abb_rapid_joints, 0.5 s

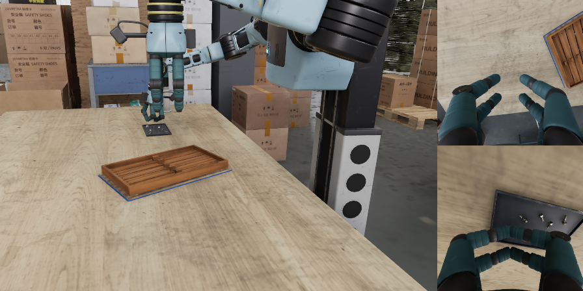R joints 38 67 -52 79 -102 66 71, 490 -452 20, 16 7 -98, -44 90 0, 0, tips 19 -5 108, 19 4 108, -19 5 109, -19 -5 109. L joints 85 79 -68 118 -83 105 -51, 393 337 276, 0 0 -100, 0 -100 0, 29, tips 19 22 130, 19 -23 131, -19 -23 131, -19 23 131. Torso joints 682. Base. Camera 371 980 411, -10 -94 -32, -99 10 2
T_ROB_R: MoveAbsJ [37.7,67.4,-52.1,79.5,-102.4,65.8,70.5], vmax, fine, tool0;
T_ROB_R: g_MoveTo 0.0;
T_ROB_R: Set_thumb [18.6,-4.6,108.4];
T_ROB_R: Set_index [18.6,4.2,108.3];
T_ROB_R: Set_middle [-18.6,4.9,108.6];
T_ROB_R: Set_ring [-18.6,-5.0,108.7];
T_ROB_L: MoveAbsJ [84.6,79.4,-67.9,118.0,-82.9,105.3,-50.6], vmax, fine, tool0;
T_ROB_L: g_MoveTo 29.3;
T_ROB_L: Set_thumb [18.6,22.4,130.4];
T_ROB_L: Set_index [18.6,-23.1,130.9];
T_ROB_L: Set_middle [-18.6,-22.6,130.8];
T_ROB_L: Set_ring [-18.6,23.0,130.7];
Set_torso [682.3];
Set_base [0.0,0.0,0.0];

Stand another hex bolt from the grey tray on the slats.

T_ROB_R: MoveAbsJ [38.0,67.5,-52.0,79.7,-102.3,66.3,70.6], vmax, fine, tool0;
T_ROB_R: Set_thumb [18.6,-1.3,105.3];
T_ROB_R: Set_index [18.6,-1.1,104.2];
T_ROB_R: Set_middle [-18.6,-2.1,103.6];
T_ROB_R: Set_ring [-18.6,2.0,103.7];
T_ROB_L: Set_thumb [18.6,23.1,130.5];
T_ROB_L: Set_index [18.6,-22.4,130.9];
T_ROB_L: Set_middle [-18.6,-22.2,130.7];
T_ROB_L: Set_ring [-18.6,22.6,130.6];
Set_base [0.2,0.1,0.0];
